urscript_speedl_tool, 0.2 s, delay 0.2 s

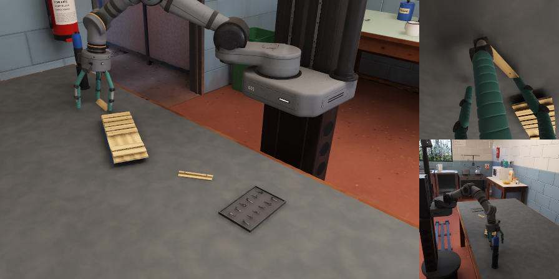R -415 597 1316, -13 99 -9, 79 16 59, 110. Base. Camera 612, 1 49 87, 100 -1 0

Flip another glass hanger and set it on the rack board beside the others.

speedl(in_tool([-0.004, -0.010, -0.044, 0.00, 0.00, 0.00]), a=5)
rq_move(41)
set_base([0.000, 0.000, 0.00])
